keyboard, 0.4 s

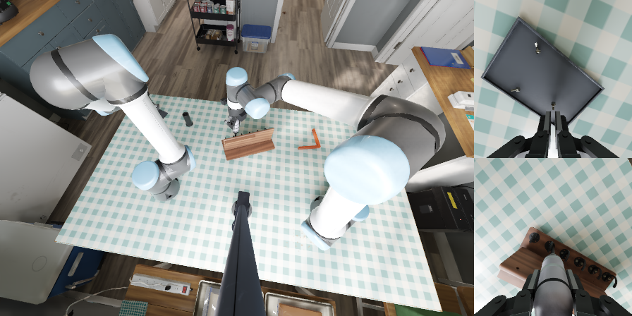R -6 669 508, -2 100 2, 71 0 70, 35. L -532 798 676, 1 100 -5, 98 0 21, 5. Camera 842, 0 91 42, 100 0 0

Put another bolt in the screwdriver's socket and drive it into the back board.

R> d1 f1 x9 L> z2
